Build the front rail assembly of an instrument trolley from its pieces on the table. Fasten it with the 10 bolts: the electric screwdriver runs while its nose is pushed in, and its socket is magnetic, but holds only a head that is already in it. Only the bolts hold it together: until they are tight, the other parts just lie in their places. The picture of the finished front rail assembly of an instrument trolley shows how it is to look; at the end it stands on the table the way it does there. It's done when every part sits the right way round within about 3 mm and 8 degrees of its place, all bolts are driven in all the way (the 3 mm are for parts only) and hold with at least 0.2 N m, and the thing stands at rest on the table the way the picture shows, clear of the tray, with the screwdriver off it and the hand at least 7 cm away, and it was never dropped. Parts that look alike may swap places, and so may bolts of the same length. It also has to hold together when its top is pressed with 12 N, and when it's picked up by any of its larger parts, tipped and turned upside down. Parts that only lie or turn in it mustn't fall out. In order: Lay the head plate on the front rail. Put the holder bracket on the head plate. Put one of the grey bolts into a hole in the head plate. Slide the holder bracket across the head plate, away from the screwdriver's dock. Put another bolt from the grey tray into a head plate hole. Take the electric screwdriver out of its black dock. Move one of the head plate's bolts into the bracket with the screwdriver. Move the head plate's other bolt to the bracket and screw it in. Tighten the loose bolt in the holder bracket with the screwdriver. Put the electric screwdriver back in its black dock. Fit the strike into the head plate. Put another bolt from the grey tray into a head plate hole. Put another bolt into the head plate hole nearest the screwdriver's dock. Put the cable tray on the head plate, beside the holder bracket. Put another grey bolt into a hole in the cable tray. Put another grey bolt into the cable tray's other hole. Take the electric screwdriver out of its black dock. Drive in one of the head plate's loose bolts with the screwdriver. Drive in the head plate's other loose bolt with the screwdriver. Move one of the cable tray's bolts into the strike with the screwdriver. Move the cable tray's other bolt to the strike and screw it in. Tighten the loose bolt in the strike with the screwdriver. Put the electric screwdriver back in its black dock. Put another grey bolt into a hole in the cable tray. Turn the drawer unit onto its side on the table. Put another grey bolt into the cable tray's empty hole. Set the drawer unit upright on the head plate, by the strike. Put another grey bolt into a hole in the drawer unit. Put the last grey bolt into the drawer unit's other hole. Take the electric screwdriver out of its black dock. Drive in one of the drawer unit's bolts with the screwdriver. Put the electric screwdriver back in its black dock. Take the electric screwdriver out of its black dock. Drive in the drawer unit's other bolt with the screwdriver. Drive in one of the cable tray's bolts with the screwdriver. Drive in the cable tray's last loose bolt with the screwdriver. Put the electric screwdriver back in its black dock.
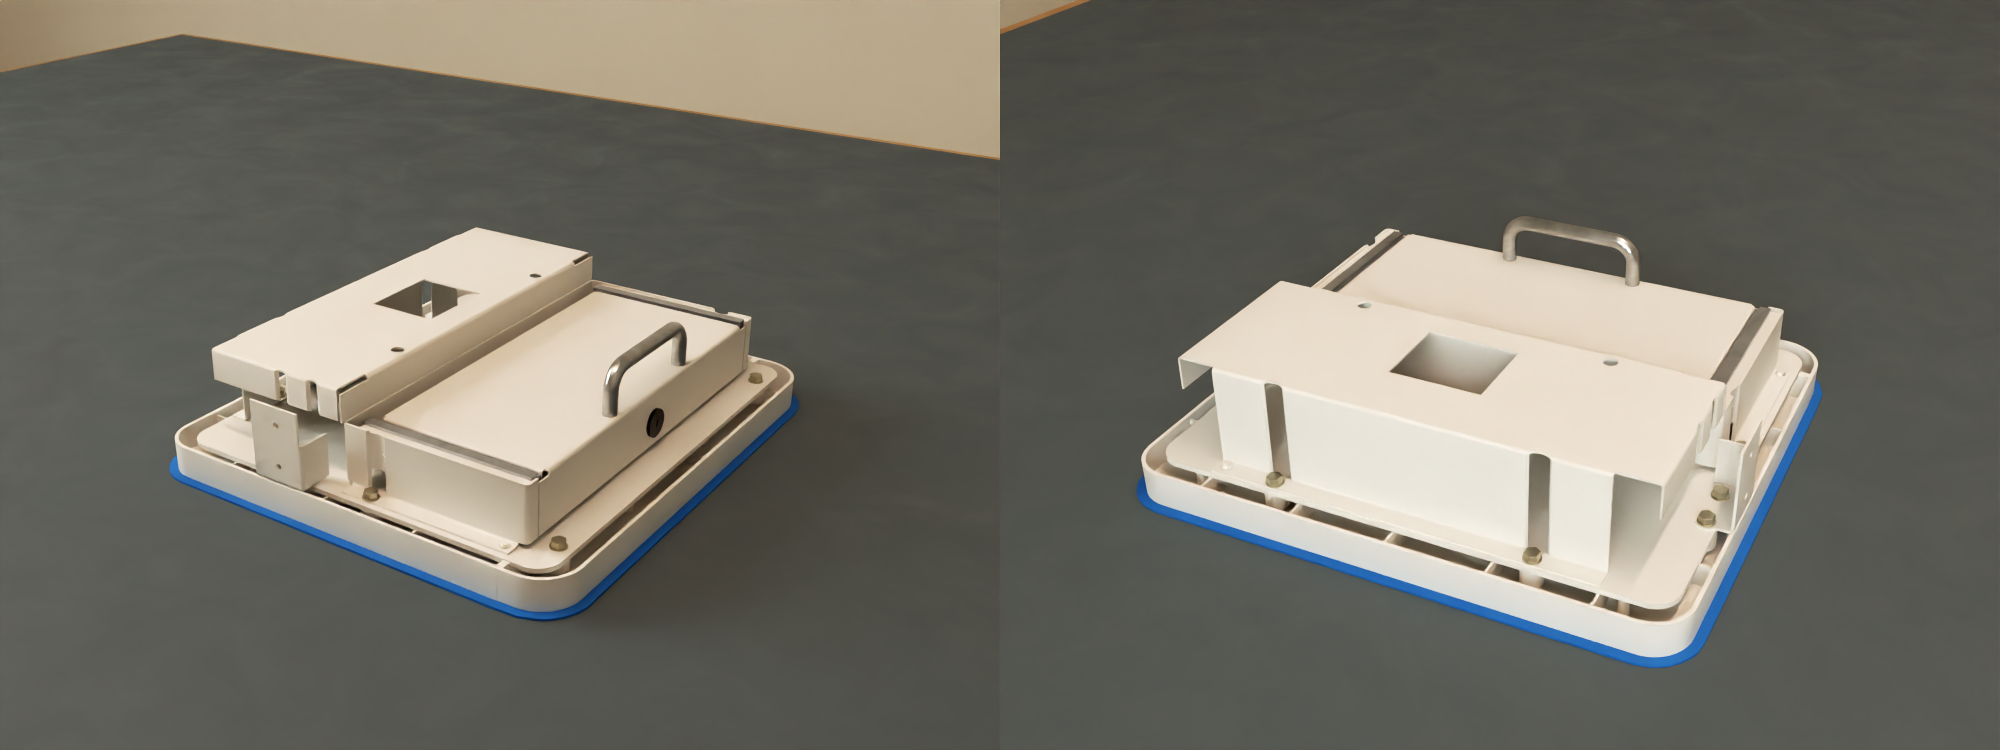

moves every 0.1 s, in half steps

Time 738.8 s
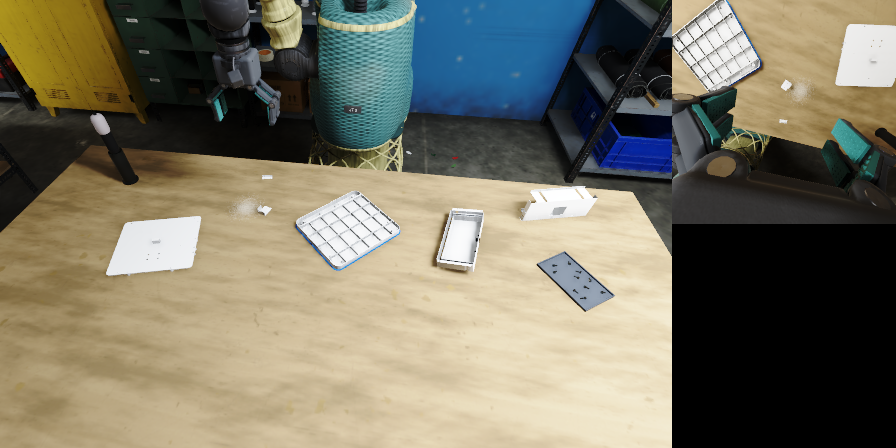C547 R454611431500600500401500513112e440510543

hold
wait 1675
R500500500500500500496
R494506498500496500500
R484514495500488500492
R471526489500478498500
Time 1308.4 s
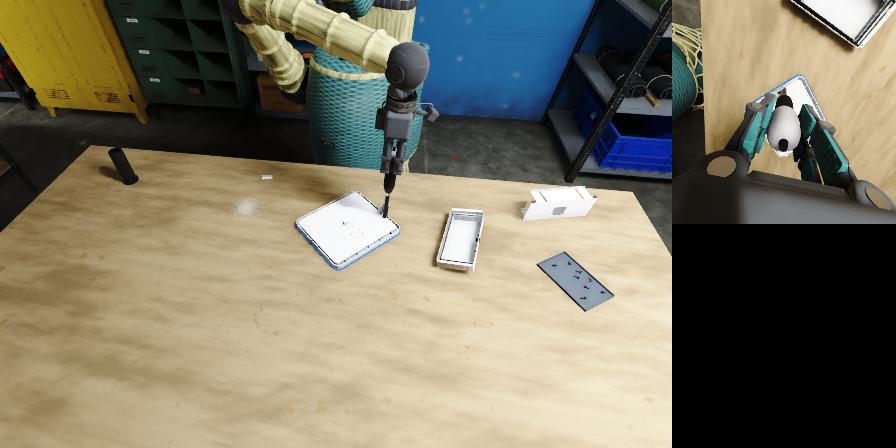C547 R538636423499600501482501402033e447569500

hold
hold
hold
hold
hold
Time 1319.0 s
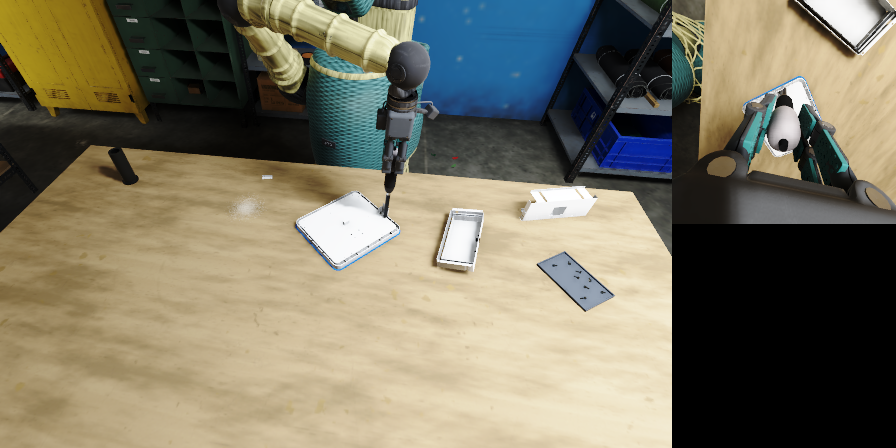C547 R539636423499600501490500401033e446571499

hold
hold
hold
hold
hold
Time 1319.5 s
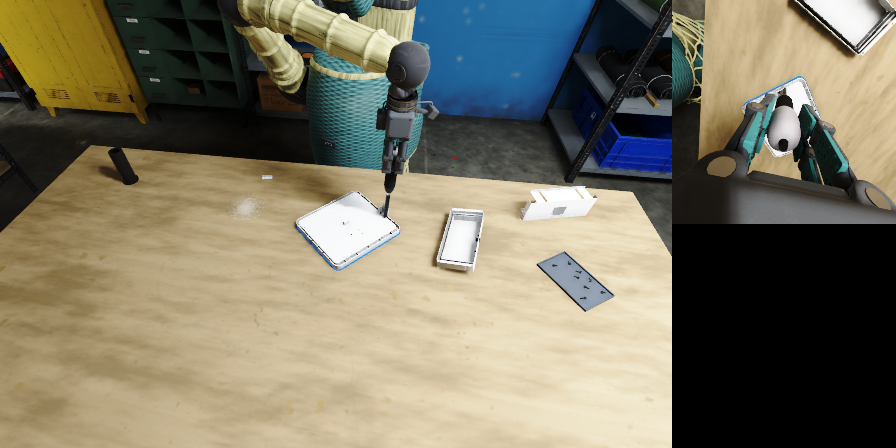C547 R539636423499600501490500401033e446571499

hold
hold
hold
hold
hold
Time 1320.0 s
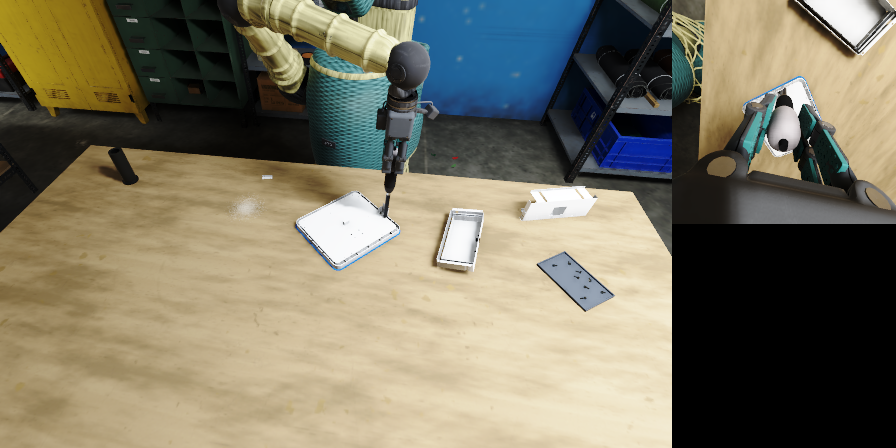C547 R539636423499600501490500401033e446571499

hold
hold
hold
hold
hold
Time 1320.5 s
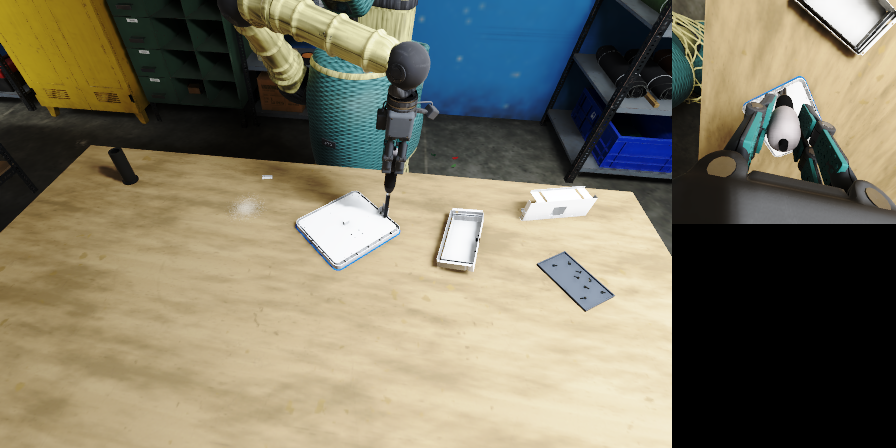C547 R539636423499600501490500401033e446571499

hold
hold
hold
hold
hold
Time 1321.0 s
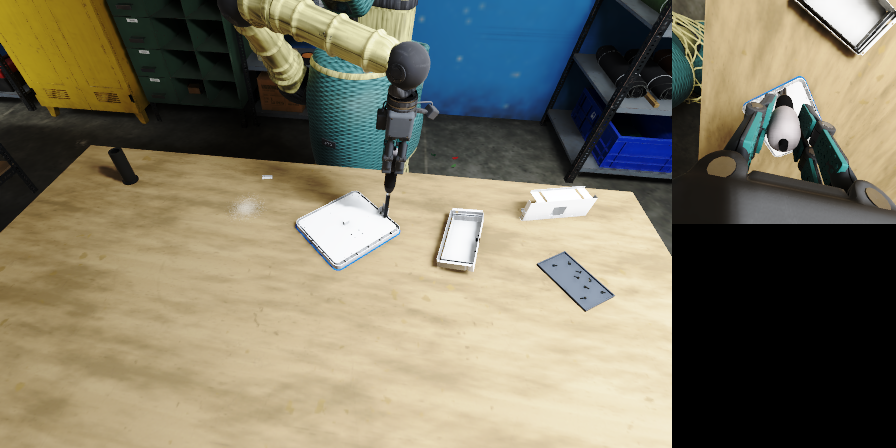C547 R539636423499600501490500401033e446571499

hold
hold
hold
hold
hold
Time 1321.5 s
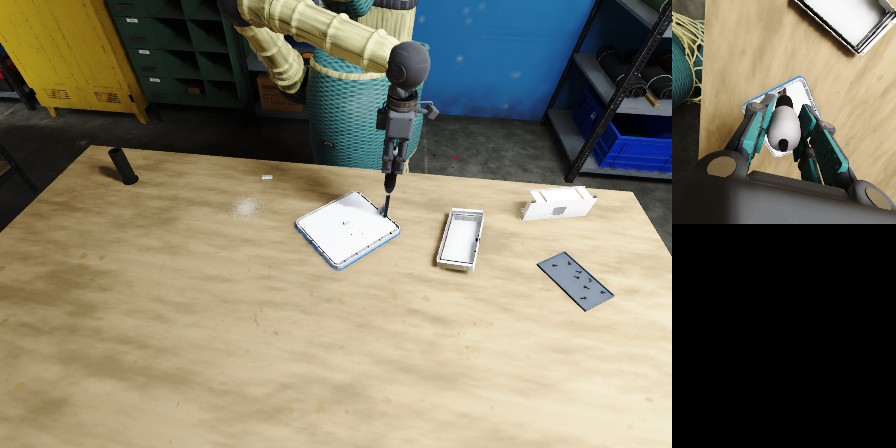C547 R539636423499600501490500401033e446571499

hold
hold
hold
hold
hold
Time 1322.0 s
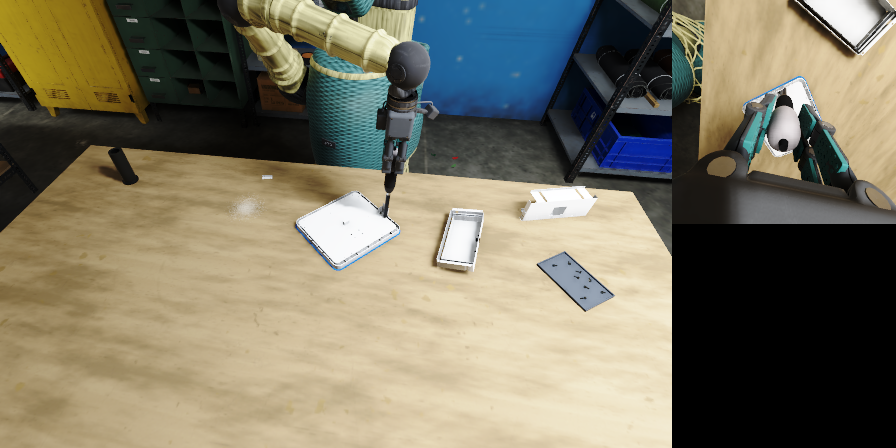C547 R539636423499600501490500401033e446571499

hold
hold
hold
hold
hold
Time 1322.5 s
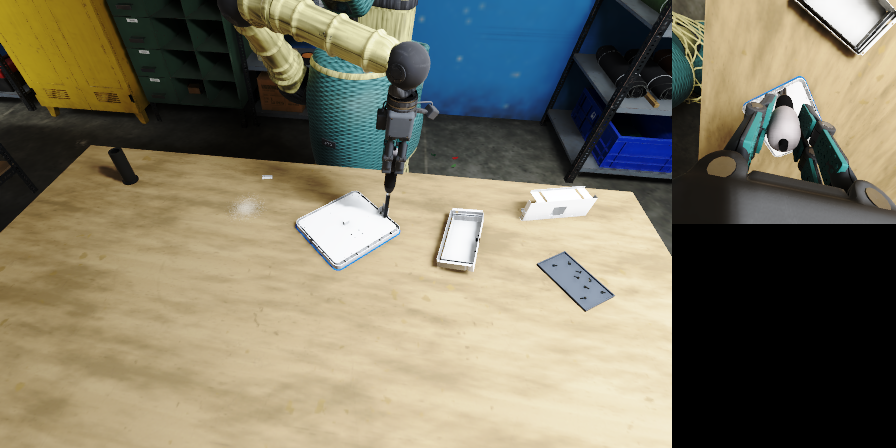C547 R539636423499600501490500401033e446571499

hold
hold
hold
hold
hold
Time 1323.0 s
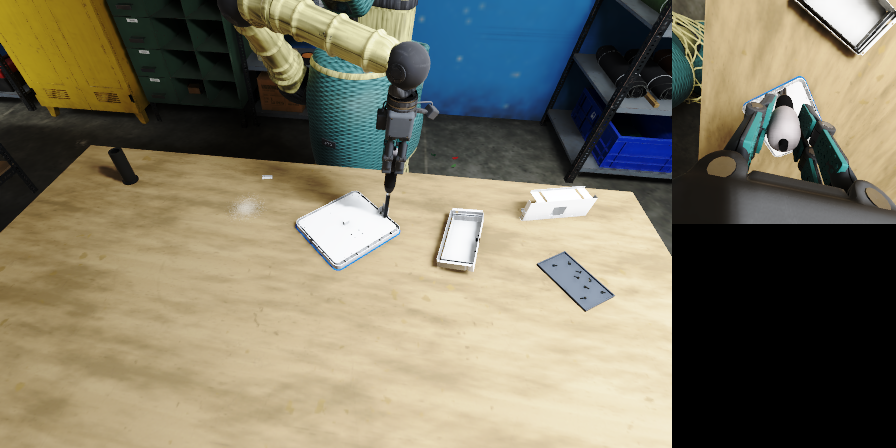C547 R539636423499600501490500401033e446571499

hold
hold
hold
hold
hold
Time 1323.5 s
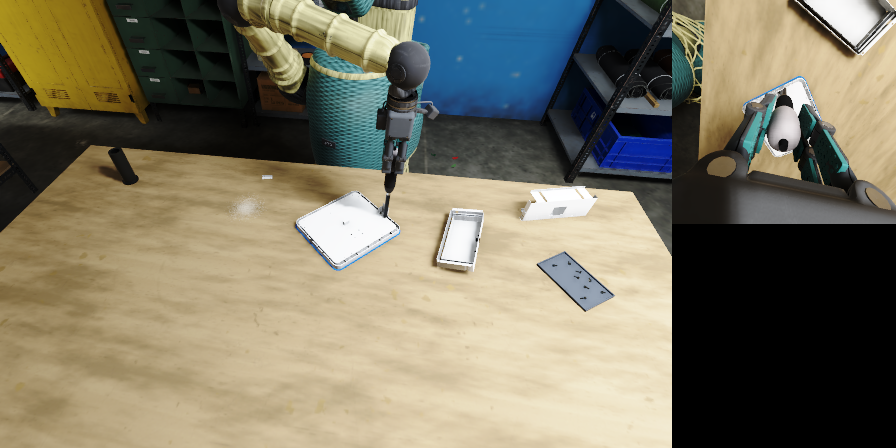C547 R539636423499600501490500401033e446571499

hold
hold
hold
hold
hold
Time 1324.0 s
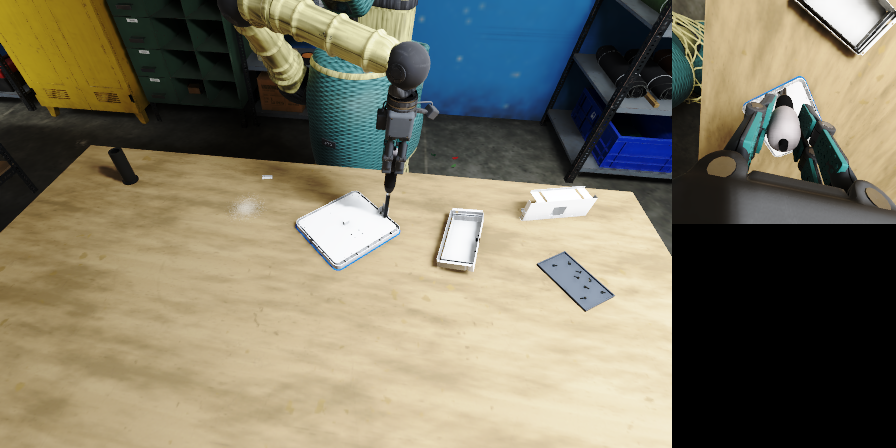C547 R539636423499600501490500401033e446571499

hold
hold
hold
hold
hold
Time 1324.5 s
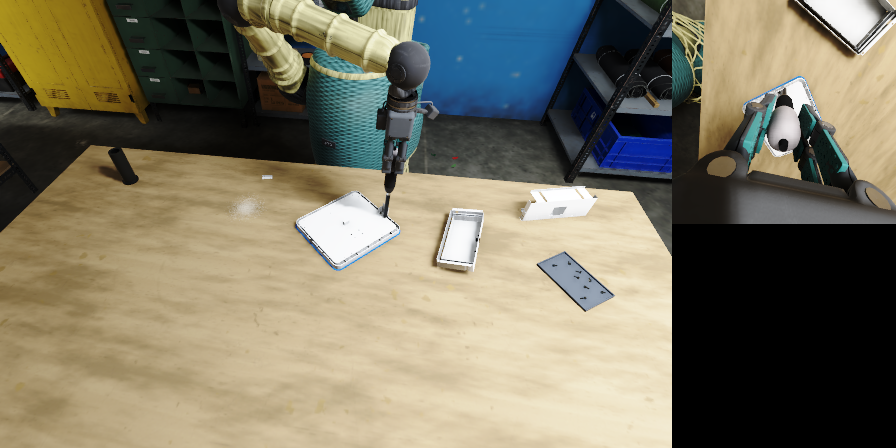C547 R539636423499600501490500401033e446571499

hold
hold
hold
hold
hold
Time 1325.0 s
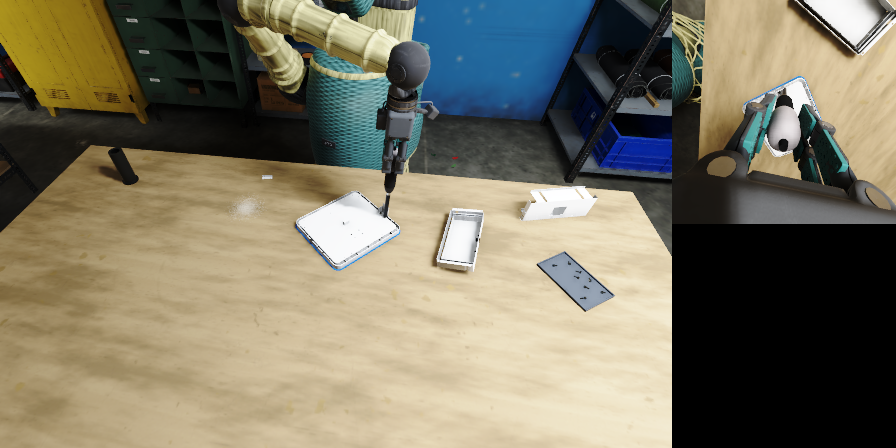C547 R539636423499600501490500401033e446571499

hold
hold
hold
hold
hold
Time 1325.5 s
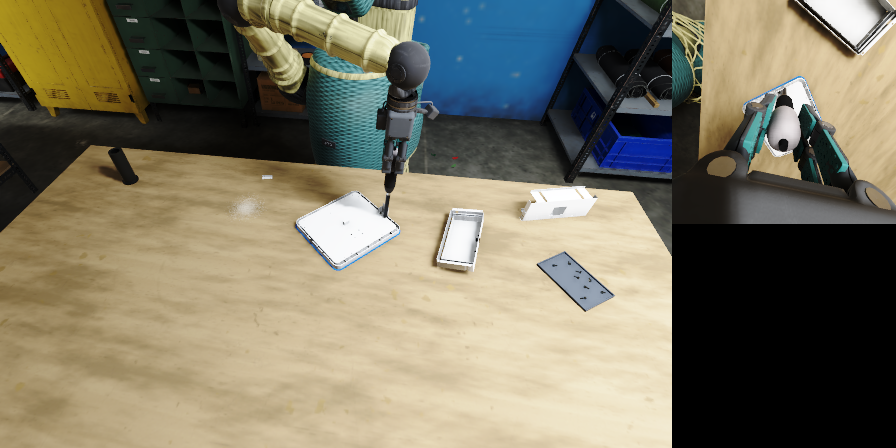C547 R539636423499600501490500401033e446571499

hold
hold
hold
hold
hold
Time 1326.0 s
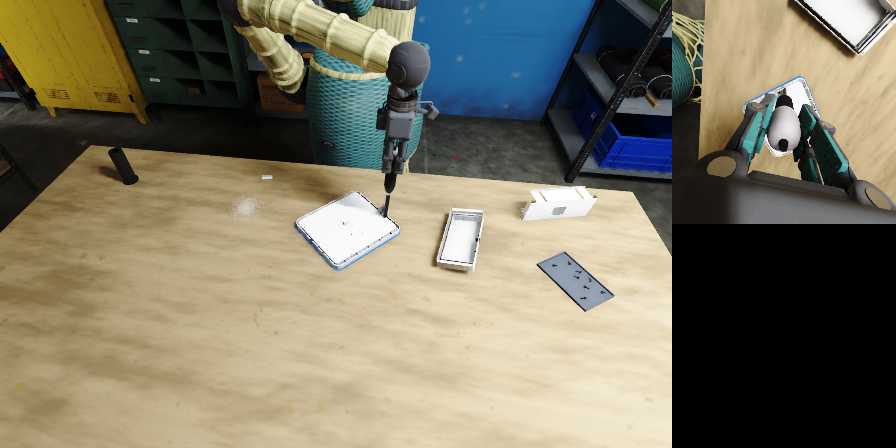C547 R539636423499600501490500401033e446571499

hold
hold
hold
hold
hold
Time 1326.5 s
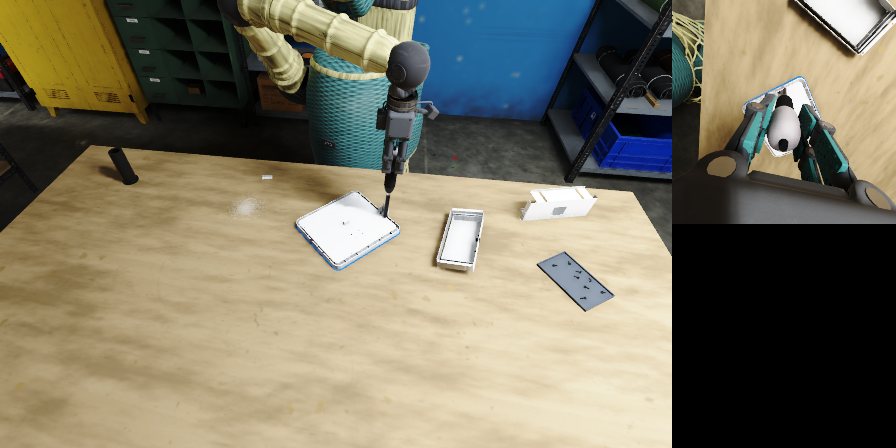C547 R539636423499600501490500401033e446571499

hold
hold
hold
hold
hold
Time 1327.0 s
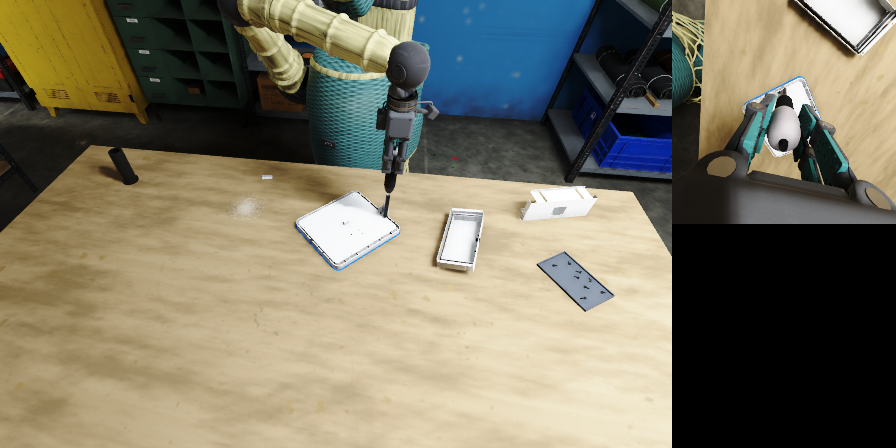C547 R539636423499600501490500401033e446571499

hold
hold
hold
hold
hold
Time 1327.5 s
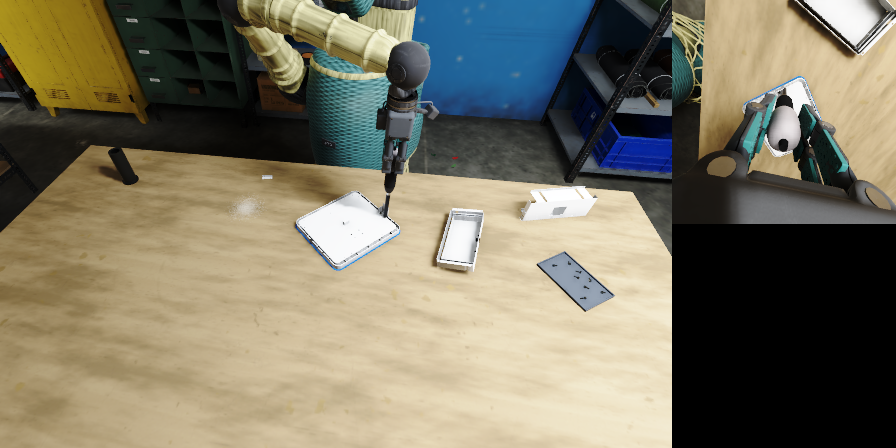C547 R539636423499600501490500401033e446571499

hold
hold
hold
hold
hold
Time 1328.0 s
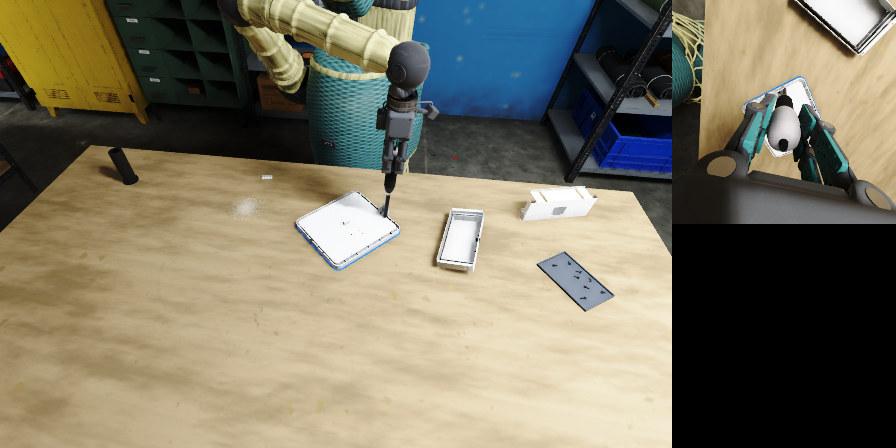C547 R539636423499600501490500401033e446571499

hold
hold
hold
hold
hold
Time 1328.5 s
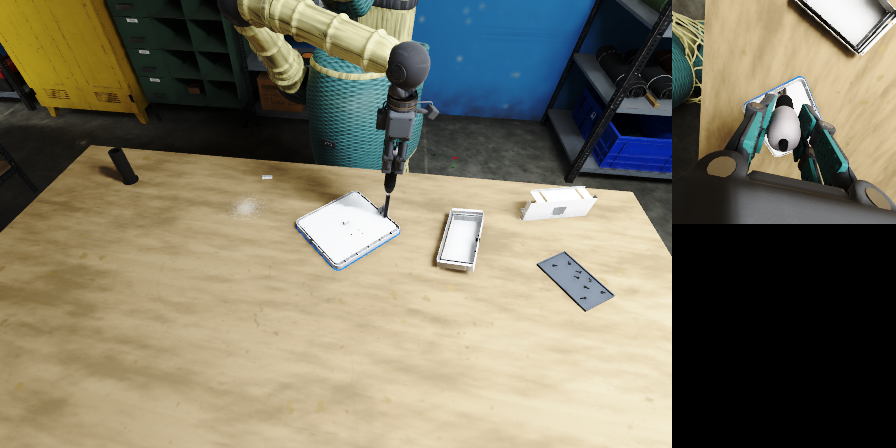C547 R539636423499600501490500401033e446571499

hold
hold
hold
hold
hold
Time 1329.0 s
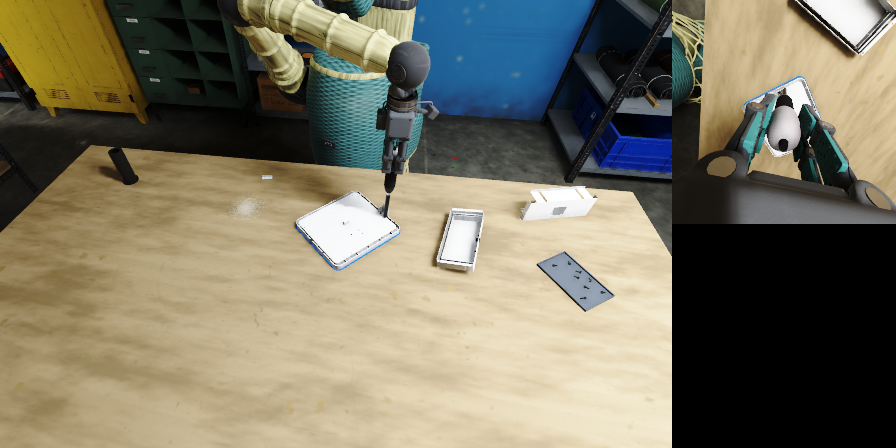C547 R539636423499600501490500401033e446571499

hold
hold
hold
hold
hold
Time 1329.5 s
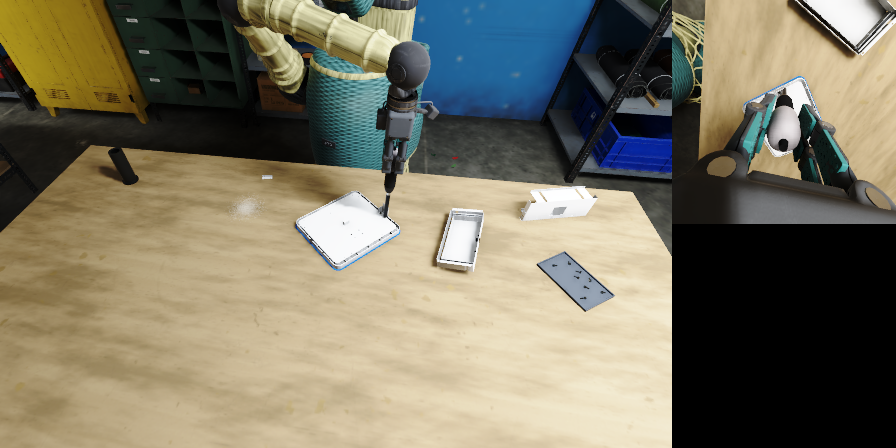C547 R539636423499600501490500401033e446571499

hold
hold
hold
hold
hold
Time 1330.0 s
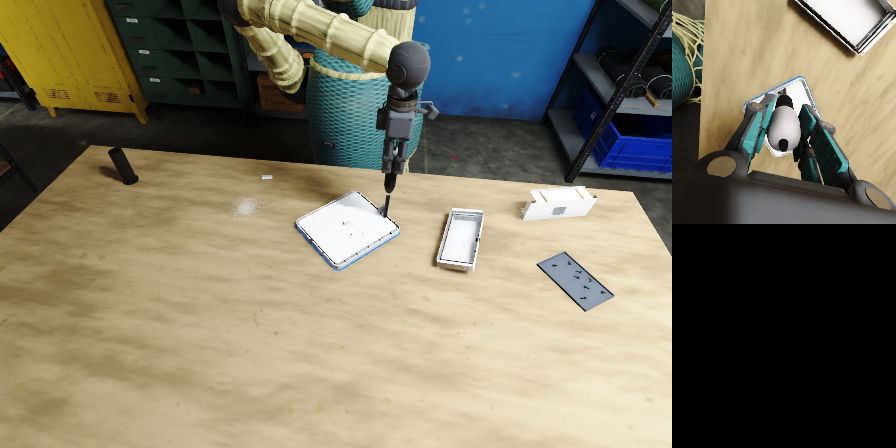C547 R539636423499600501490500401033e446571499

hold
hold
hold
hold
hold
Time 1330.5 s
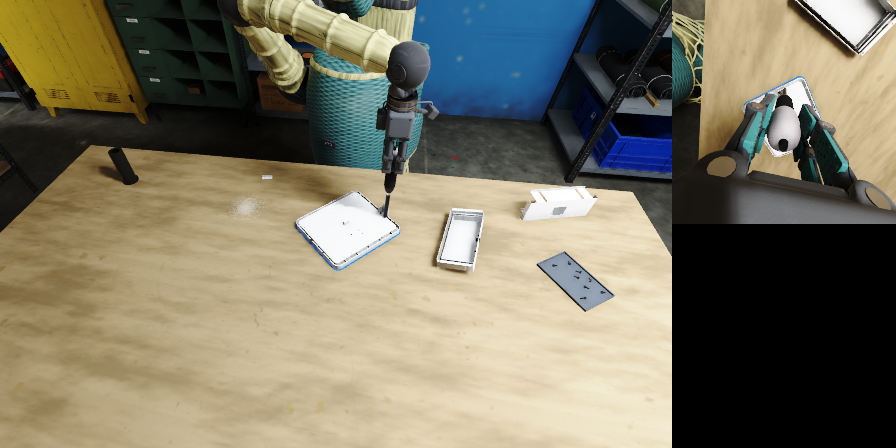C547 R539636423499600501490500401033e446571499

hold
hold
hold
hold
hold
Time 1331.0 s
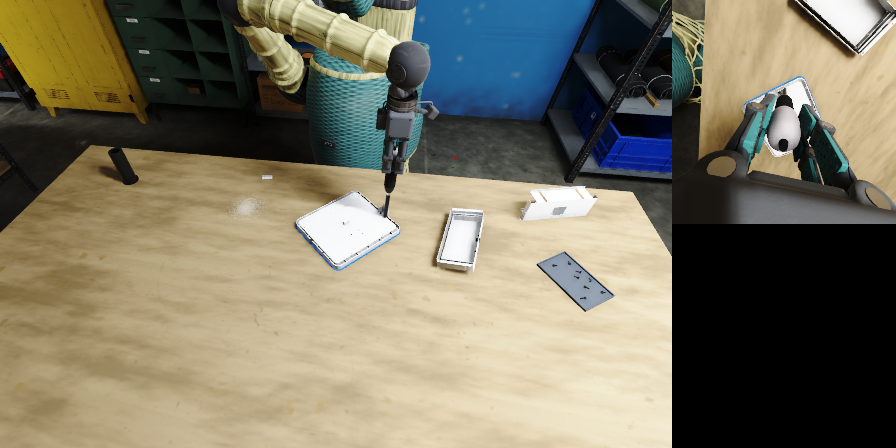C547 R539636423499600501490500401033e446571499

hold
hold
hold
hold
hold
